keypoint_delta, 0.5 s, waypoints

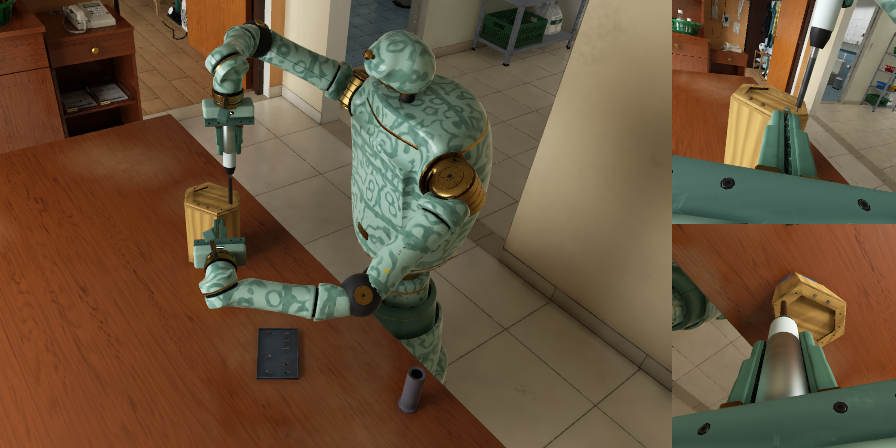R -183 763 1222, 0 100 0, -97 0 -26, 31. L -192 895 1096, -17 0 99, 99 -1 17, 3. Base. Camera 1133, 6 62 78, 100 -9 0

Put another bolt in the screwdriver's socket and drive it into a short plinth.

R500504501471501491530501507 L500500500505500501496500499
